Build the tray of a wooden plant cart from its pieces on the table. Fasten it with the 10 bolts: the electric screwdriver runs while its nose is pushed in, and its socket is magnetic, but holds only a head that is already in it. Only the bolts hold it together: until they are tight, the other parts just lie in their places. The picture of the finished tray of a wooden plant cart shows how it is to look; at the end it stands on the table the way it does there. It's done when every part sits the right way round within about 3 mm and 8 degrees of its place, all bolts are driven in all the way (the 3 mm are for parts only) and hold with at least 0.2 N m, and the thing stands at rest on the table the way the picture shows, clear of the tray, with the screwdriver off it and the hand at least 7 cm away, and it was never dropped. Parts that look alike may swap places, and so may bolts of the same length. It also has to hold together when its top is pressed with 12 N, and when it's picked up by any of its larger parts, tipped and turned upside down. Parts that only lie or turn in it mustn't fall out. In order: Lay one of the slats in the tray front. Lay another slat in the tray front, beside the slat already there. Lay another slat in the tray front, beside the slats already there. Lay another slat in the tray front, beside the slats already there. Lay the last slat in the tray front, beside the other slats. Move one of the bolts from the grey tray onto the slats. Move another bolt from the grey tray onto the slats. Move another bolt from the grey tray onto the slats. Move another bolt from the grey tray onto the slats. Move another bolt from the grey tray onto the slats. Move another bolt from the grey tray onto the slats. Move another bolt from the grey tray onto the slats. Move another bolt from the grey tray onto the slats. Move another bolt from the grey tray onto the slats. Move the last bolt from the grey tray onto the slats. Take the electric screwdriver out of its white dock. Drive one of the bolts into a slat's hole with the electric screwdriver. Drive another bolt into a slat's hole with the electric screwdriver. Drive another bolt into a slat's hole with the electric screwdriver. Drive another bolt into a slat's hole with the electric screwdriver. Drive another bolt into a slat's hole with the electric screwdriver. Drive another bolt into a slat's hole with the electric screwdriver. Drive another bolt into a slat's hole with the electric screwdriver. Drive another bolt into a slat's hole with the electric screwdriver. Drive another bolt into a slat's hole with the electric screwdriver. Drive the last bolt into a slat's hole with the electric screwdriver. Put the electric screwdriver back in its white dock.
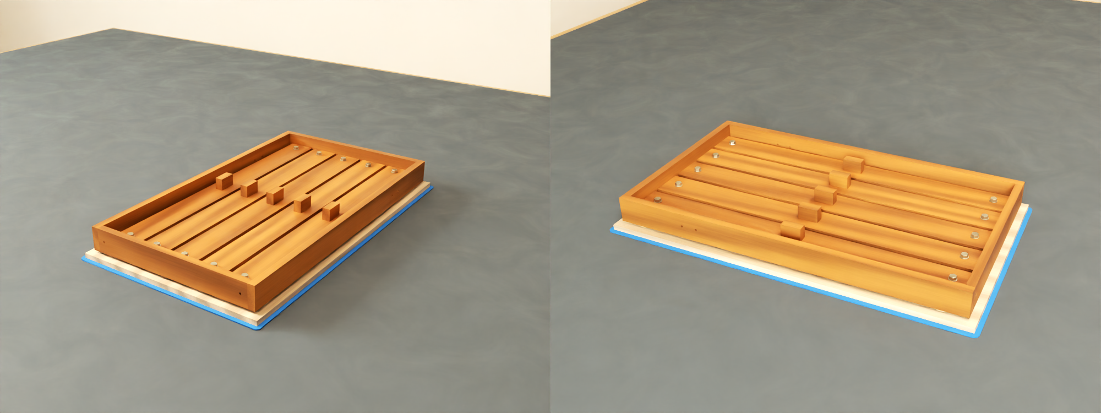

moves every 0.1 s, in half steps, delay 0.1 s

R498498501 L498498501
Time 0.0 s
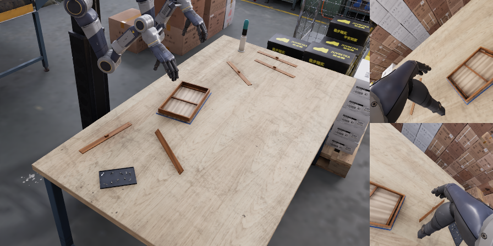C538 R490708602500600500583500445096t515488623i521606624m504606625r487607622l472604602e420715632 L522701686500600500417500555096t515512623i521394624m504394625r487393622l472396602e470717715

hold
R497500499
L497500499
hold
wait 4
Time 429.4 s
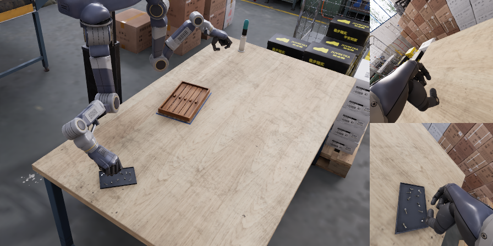C538 R441762495503600499596497473004t517533606i518560608m507543574r490541566l479539559e427732570 L566724699524597504404525485013t518473606i517433607m507457574r490460566l479461559e479737679

R499496503
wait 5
Rt501501500i500502501
Rt505506501i499510509m500500499r500499500
Rt511525497i503529515m499500498r500499498l500500499
Rt514537491i507535513m499498494r500498496l500499497
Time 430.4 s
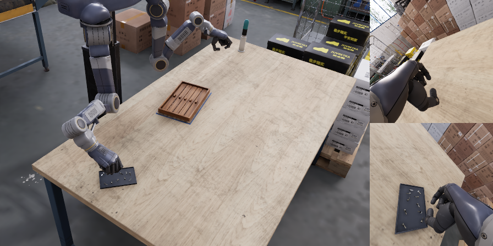C538 R441761495503600499596497473003t520536607i517567614m507543573r490540566l479539559e427732570 L566724699524597504404525485013t518473606i517433607m507457574r490460566l479461559e479737679

Rt510536488i510534505m499497491r500499495l500499496
Ri508523499l499499497
Rt502510495i505512498l500499498
Rt501504498i502505498r500499499
Rt500503499r500499499
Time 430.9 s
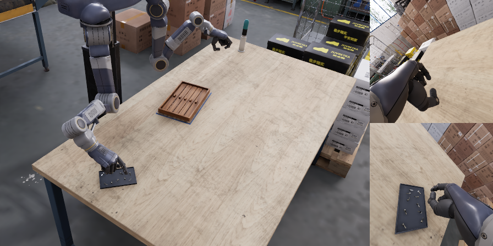C538 R441761495503600499596497473000t532576596i528609622m505540564r490539561l478538555e427732570 L566724699524597504404525485013t518473606i517433607m507457574r490460566l479461559e479737679

Rt500502499
Rr500500498
hold
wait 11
R505494508500498500500
R516486518500494500500
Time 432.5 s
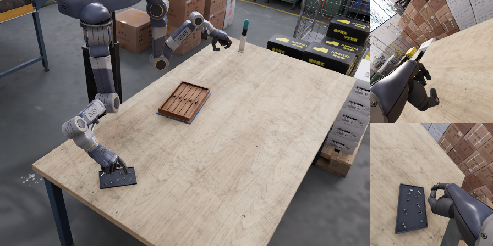C538 R441761495503600499596497473000t532578595i528610621m505540564r490538558l479537555e427732570 L566724699524597504404525485013t518473606i517433607m507457574r490460566l479461559e479737679

R529476531500490500500
R541466545500486500500
R548462557500482500500
R554462567500480500500
R556464573500480500500
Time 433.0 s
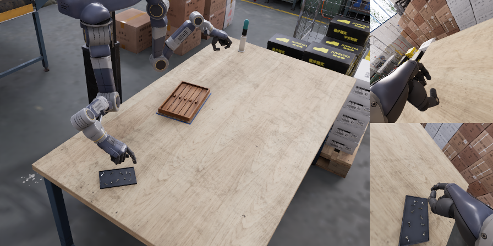C538 R450755504503600499599497484000t532578595i528610621m505540564r490538558l479537555e428733575 L566724699524597504404525485013t518473606i517433607m507457574r490460566l479461559e479737679

R555468579500480500500
R551472581500478500500
R550476582500478500500
R549478585502480499500
R548482588503482501500
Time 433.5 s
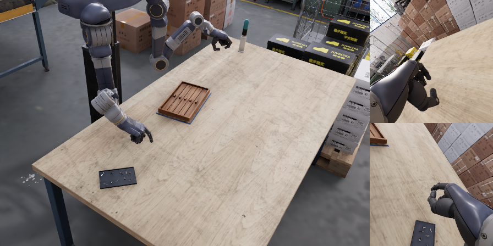C538 R465746526502600499600498504000t532578595i528610621m505540564r490538558l479537555e426736584 L566724699524597504404525485013t518473606i517433607m507457574r490460566l479461559e479737679

R547488589503480501500
R544492588500480500500
R541494590500480500500
R538496594502482499500
R537500595502482499500
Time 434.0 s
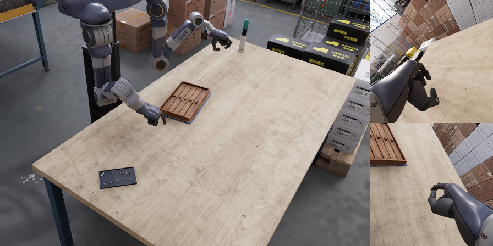C538 R478743550501600500598499522000t532578595i528610621m505540564r490538558l479537555e420737593 L566724699524597504404525485013t518473606i517433607m507457574r490460566l479461559e479737679

R536502593500480500500
R534506592500480500500
R531508594502480499500
R527512594502482499500
R525514595500482500500
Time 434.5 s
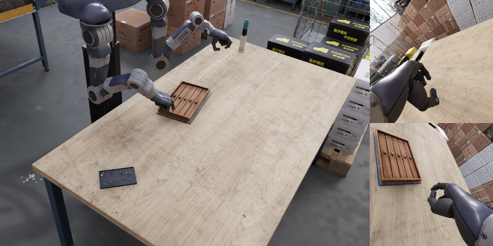C538 R489744576501600500592499540000t532578595i528610621m505540564r490538558l479537555e413736597 L566724699524597504404525485013t518473606i517433607m507457574r490460566l479461559e479737679

R525518595500480500500
R521522593500480500500
R517526594502480499500
R514532593501480497500
R511536592499480498500
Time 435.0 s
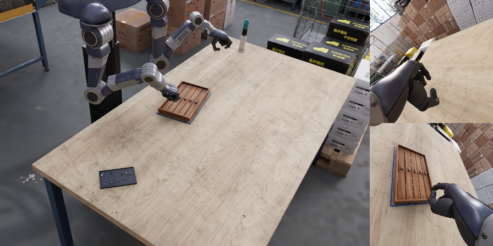C538 R495750602500600500583500556000t532578595i528610621m505540564r490538558l479537555e410736596 L566724699524597504404524485013t518473606i517433607m507457574r490460566l479461559e479737679

R508538592500480500500
R506538584502480499500
R502536574502482499500
R500530557500486500500
R499520539500490500500
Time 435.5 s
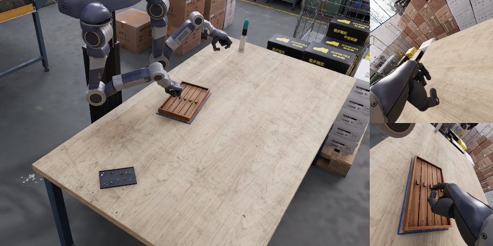C538 R498761626500600500571500570000t532578595i528610621m505540564r490538558l479537555e411736594 L566724699524597504404524485013t518473606i517433607m507457574r490460566l479461559e479737679

R499512522
R498504508
hold
hold
hold
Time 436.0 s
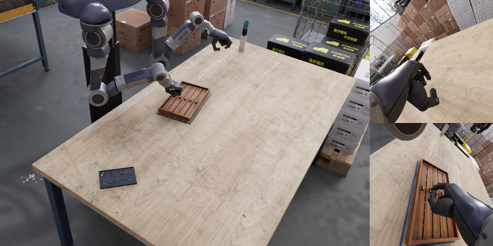C538 R498764632500600500568500574000t532578595i528610621m505540564r490538558l479537555e412736593 L566724699524597504404524485013t518473606i517433607m507457574r490460566l479461559e479737679

hold
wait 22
R499508498
R499520498
R497524499
R497522499
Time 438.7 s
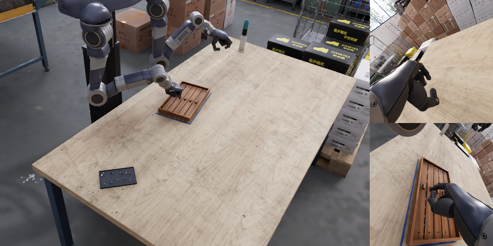C538 R498767631500600500568500573000t532578595i528610621m505540564r490538558l479537555e411736593 L566724699524597504404524485013t518473606i517433607m507457574r490460566l479461559e479737679

R497518499501500497500
R498514501
R499510503
R500506504
R502504506
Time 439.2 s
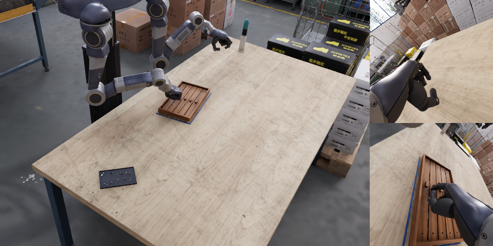C538 R498771632501600500568499573000t532578595i528610621m505540564r490538558l479537555e409736593 L566724699524597504404524485013t518473606i517433607m507457574r490460566l479461559e479737679

R501500509
R502498511i500499501
R502498511i500501500
R501500509
R503500508
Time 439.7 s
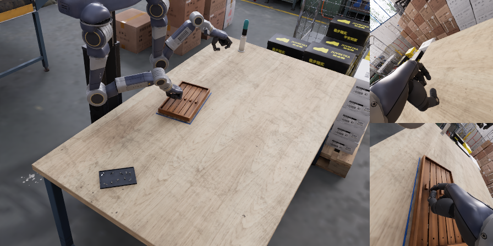C538 R499771634501600500568499573000t532578595i529609621m505540564r491538558l479537555e411736593 L566724699524597504404524485013t518473606i517433607m507457574r490460566l478461559e479737679

R501498509
R502498511
R502500511
R501500509
R503498508
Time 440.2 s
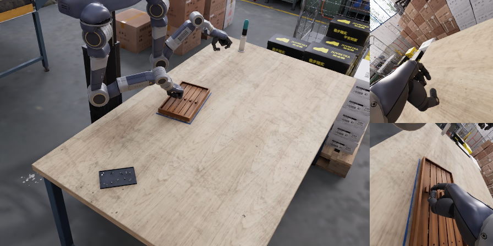C538 R500771637501600500568499574000t532578595i529610621m505540564r491538558l479537555e413736592 L566724699524597504404524485013t518473606i517433607m507457574r490460566l479461559e479737679

R503500508500500500500
R503500508
R503498508
R501498509
R501500509
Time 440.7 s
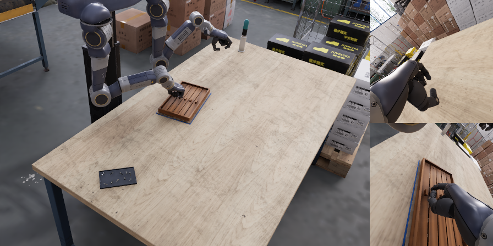C538 R501771639501600500568500574000t532578595i529610621m505540564r491538558l479537555e415737592 L566724699524597504404524485013t518473606i517433607m507457574r490460566l479461559e479737679

R501500509
R501498509
R503494508
R502486506
R499476503
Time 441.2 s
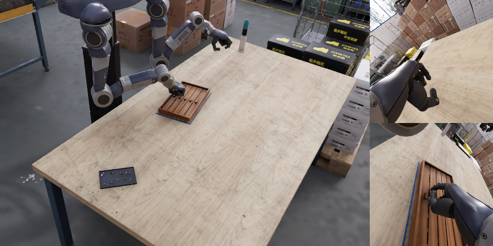C538 R502770641501600500568500574000t532578595i529610621m505540564r491538558l479537555e417737592 L566724699524597504404524485013t518473606i517433607m507457574r490460566l479461559e479737679

R498466501
R497462499
R497466499
R497478499
hold
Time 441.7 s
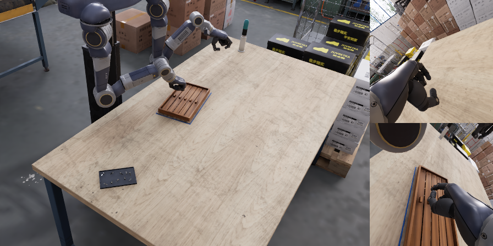C538 R502762642501600500568499574000t532578595i529610621m505540564r491538558l479537555e420737591 L566724699524597504404524485013t518473606i517433607m507457574r490460566l479461559e479737679

hold
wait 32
R500492493500502500500
R503482482500508500500
R506470465502514499500
R509458451501520497500
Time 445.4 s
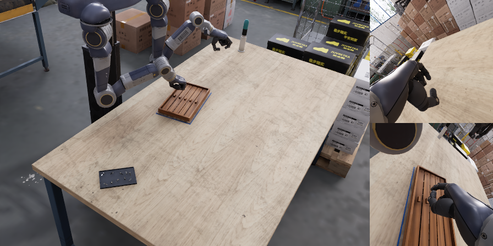C538 R503760640501600500570500572000t532578595i529610621m505540564r491538558l479537555e421737591 L566724699524597504404524485013t518473606i517433607m507457574r490460566l479461559e479737679

R510450437501524497500
R511446427503528498500
R507444422503532498500
R505446419501532497500
R500448417501532497500
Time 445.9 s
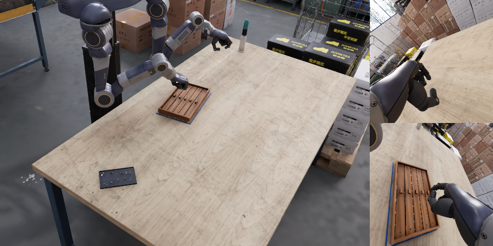C538 R506747622503600502585496553000t532578595i529610621m505540564r491538558l479537555e420737591 L566724699524597504404524485013t518473606i517433607m507457574r490460566l479461559e479737679

R496450415501532497500
R492454413501532497500
R489458412500534496500
R484462411500534496500
R479464411501534497500
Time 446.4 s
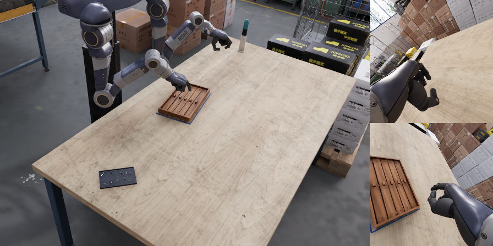C538 R505734599507600502597493524000t532578595i529610621m505540564r491538558l479537555e421737591 L566724699524597504404524485013t518473606i517433607m507457574r490460566l479461559e479737679

R477468411501534497500
R473472408498534497500
R468474409498534497500
R465476411498534497500
R462480413498534497500
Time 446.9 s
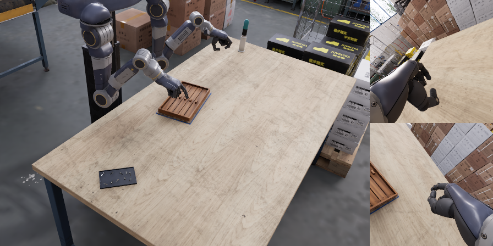C538 R499725574511599499599489492000t532578595i529610621m505540564r491538558l479537555e422736591 L566724699524597504404524485013t518473606i517433607m507457574r490460566l479461559e479737679

R460482414498534497500
R455484415498536497500
R452488417498536497500
R446492418498536497500
R443494420498536497500
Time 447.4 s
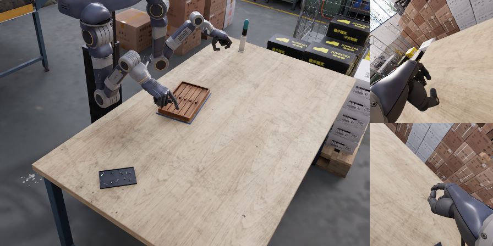C538 R488721550513599494590485460000t532578595i529610621m505540564r491538558l479537555e423736590 L566724699524597504404524485013t518473606i517433607m507457574r490460566l479461559e479737679

R441496421498536497500
R440498424496536498500
R438500428496536498500
R433502431496536498500
R429502436496536498500
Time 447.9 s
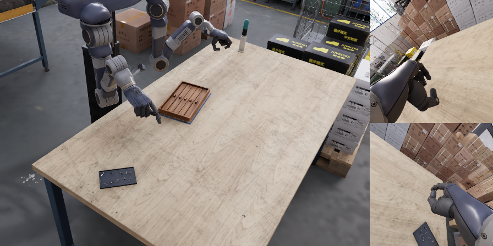C538 R472720528513598487571482432000t532578595i529610621m505540564r491538558l479537555e423736589 L566724699524597504404525485013t518473606i517433607m507457574r490460566l479461559e479737679

R425504438496538498500
R423506442496538498500
R424508447494536499500
R429508455496534500500
R434510463497530499500
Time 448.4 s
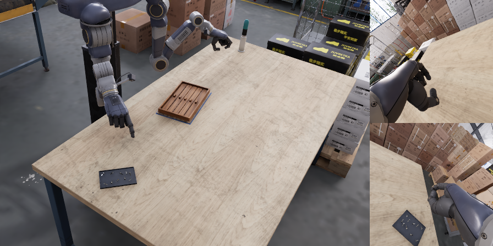C538 R452721511510597480543478413000t532578595i529610621m505540564r491538558l479537555e422736590 L566724699524597504404525485013t518473606i517433607m507457574r490460566l479461559e479737679

R446508475497524499500
R462504484497516499500
R476502492497510499500
R491500496498504501500
hold
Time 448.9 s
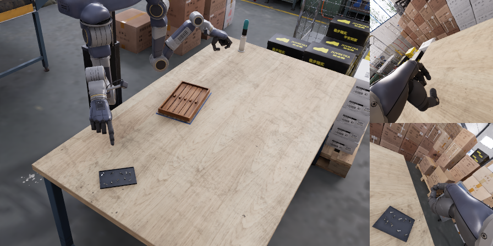C538 R439723504506597476525476406000t532578595i529610621m505540564r491538558l479537555e421737592 L566724699524597504404525485013t518473606i517433607m507457574r490460566l479461559e479737679

hold
hold
hold
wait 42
R500498504
R513498509500494500500
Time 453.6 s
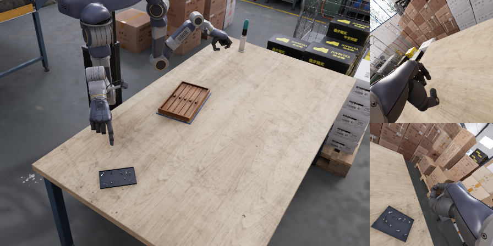C538 R439723504506597476525475406000t532578595i529610621m505540564r491538558l479537555e422737591 L566724699524597504404525485013t518473606i517433607m507457574r490460566l479461559e479737679

R527496516502486499500
R544492524503480501500
R558488532503474501500
R566490541503468501500
R572490549504464502500
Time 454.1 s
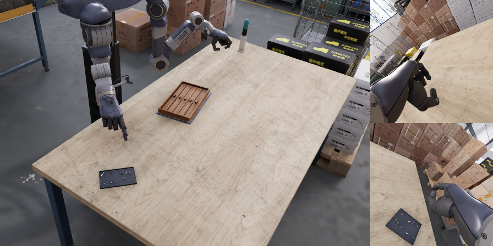C538 R450722510509597479541477412000t532578595i529610621m505540564r491538558l479537555e422736591 L566724699524597504404525485013t518473606i517433607m507457574r490460566l479461559e479737679

R573492556504462502500
R571492559504462502500
R568494563504464502500
R565496565504464502500
R561500570504462502500
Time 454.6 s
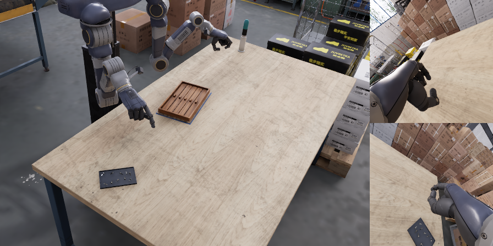C538 R470720526512598486570482431000t532578595i529610621m505540564r491538558l479537555e423736589 L566724699524597504404525485013t518473606i517433607m507457574r490460566l479461559e479737679

R559500574504462502500
R556502578504464502500
R553506580504464502500
R549510580502464503500
R545512583502464503500
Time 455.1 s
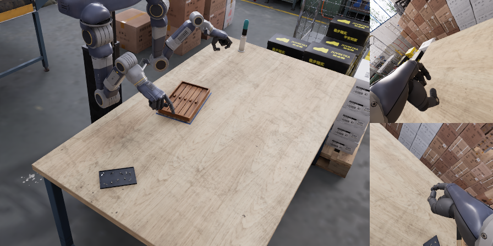C538 R487721548512599493590486459000t532578595i529610621m505540564r491538558l479537555e424736589 L566724699524597504404525485013t518473606i517433607m507457574r490460566l479461559e479737679

R542512585502464503500
R539516584501464502500
R536520586501464502500
R531522587502466503500
R527524587502466503500
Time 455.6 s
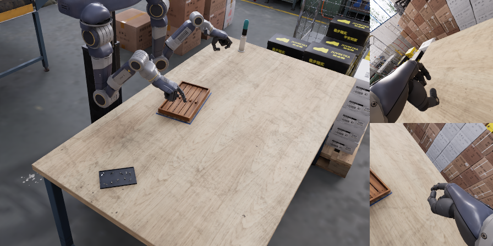C538 R498726571510599498599489491000t532578595i529610621m505540564r491538558l479537555e422736591 L566724699524597504404525485013t518473606i517433607m507457574r490460566l479461559e479737679

R523528589502466503500
R519532590499466503500
R516536589499466503500
R513538589501466502500
R508540587501466502500
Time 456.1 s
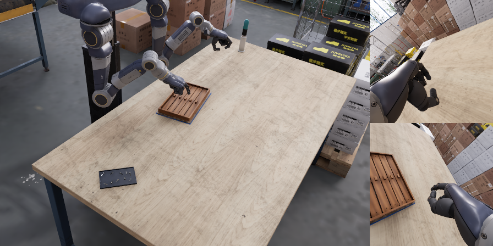C538 R504735596507600501597493524000t532578595i529610621m505540564r491538558l479537555e420737592 L566724699524597504404525485013t518473606i517433607m507457574r490460566l479461559e479737679

R503546583499468503500
R500550583499468503500
R495550581499468503500
R491552579499468503500
R487554577498468501500
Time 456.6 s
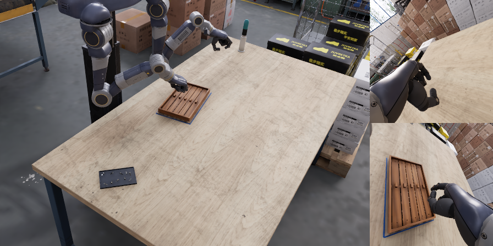C538 R505748619503600501585497552000t532578595i529610621m505540564r491538558l479537555e418737592 L566724699524597504404524485013t518473606i517433607m507457574r490460566l479461559e479737679

R486556571498470501500
R485552562498476501500
R485544552500480500500
R489532538500484500500
R492520524500490500500
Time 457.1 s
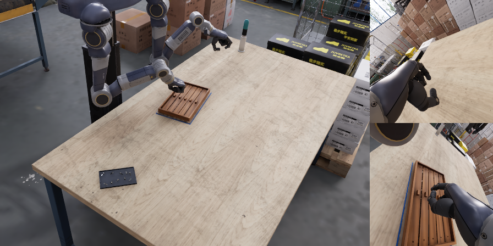C538 R501762636501600500570500571000t532578595i529610621m505540564r491538558l479537555e416737592 L566724699524597504404524485013t518473606i517433607m507457574r490460566l479461559e479737679

R496508512
hold
hold
hold
hold
R497500499
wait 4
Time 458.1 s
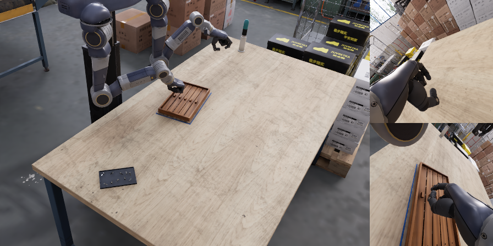C538 R501764638501600500568500573000t532578595i529610621m505540564r491538558l479537555e416737592 L566724699524597504404524485013t518473606i517433607m507457574r490460566l479461559e479737679

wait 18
R497502499
R497512499
R497522499501498502500
R497522499
R497518499
R497516499
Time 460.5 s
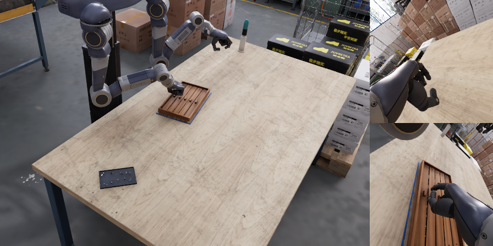C538 R501768638500600500567500574000t532578595i529610621m505540564r491538558l479537555e416737592 L566724699524597504404524485013t518473606i517433607m507457574r490460566l479461559e479737679

R499514498
R498508497
R496504493
R495502492
R495500492
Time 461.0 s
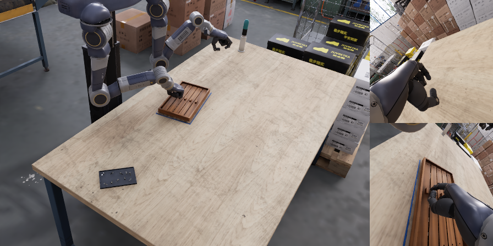C538 R500771637500600500567500574000t532578595i529610621m505540564r491538558l479537555e414737592 L566724699524597504404524485013t518473606i517433607m507457574r490460566l479461559e479737679

R494498490
R494498490
R495500492
R495500492
R495498492
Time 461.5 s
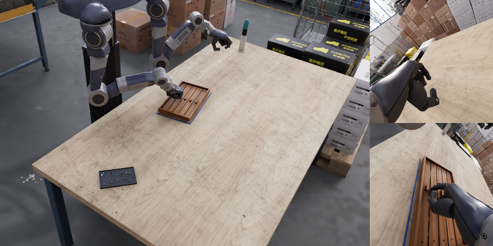C538 R499771635500600500567500574000t532578595i529610621m505540564r491538558l479537555e412736593 L566724699524597504404524485013t518473606i517433607m507457574r490460566l479461559e479737679

R494498490
R494500490
R494500490
R495500492
R495498492
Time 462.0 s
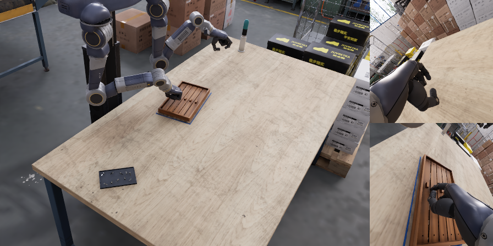C538 R498771632500600500567500574000t532578595i529610621m505540564r491538558l479537555e410736593 L566724699524597504404524485013t518473606i517433607m507457574r490460566l479461559e479737679

R495498492
R495500492
R494500490
R494498490
R494498490
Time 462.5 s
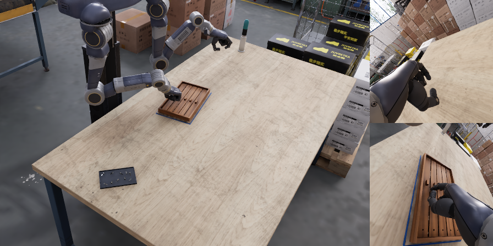C538 R497771630500600500567500574000t532578595i529610621m505540564r491538558l479537555e409736594 L566724699524597504404524485013t518473606i517433607m507457574r490460566l479461559e479737679

R495498492
R496492493
R495482496
R496470498
R497464499
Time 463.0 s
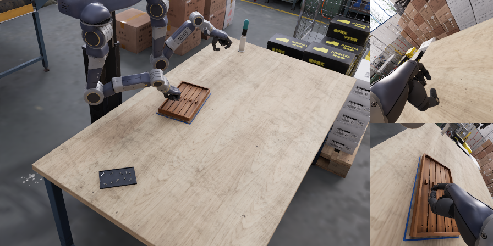C538 R496768628500600500567500574000t532578595i529610621m505540564r491538558l479537555e408736594 L566724699524597504404524485013t518473606i517433607m507457574r490460566l479461559e479737679

R498464501
R498470501
R498484501
hold
hold
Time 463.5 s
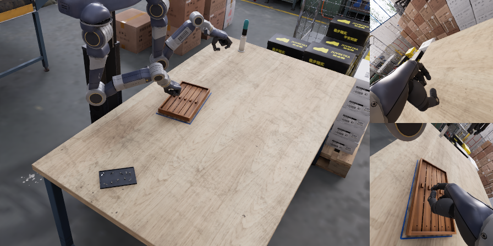C538 R496761628500600500567500574000t532578595i529610621m505540564r491538558l479537555e410736594 L566724699524597504404524485013t518473606i517433607m507457574r490460566l479461559e479737679

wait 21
Rt500499501
Rt499487514i496499501m500500501r500500501
Rt495461528i492498502m500501505r500500503
Rt488426529i490496503m501500506r500501505l500501502
Rt487431517i492496502m501502508r500502506l500501504
Rt487445501i494497501
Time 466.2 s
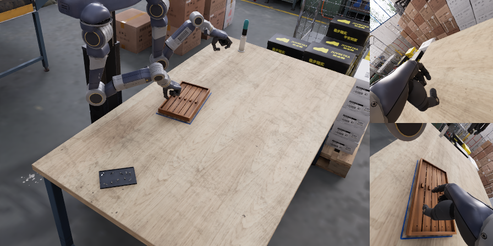C538 R496762628500600500567500574031t526528626i520608623m506541569r491539562l479538556e410736594 L566724699524597504404524485013t518473606i517433607m507457574r490460566l479461559e479737679

Rm500503504r500501503l500501503
Rt496487497
hold
hold
hold
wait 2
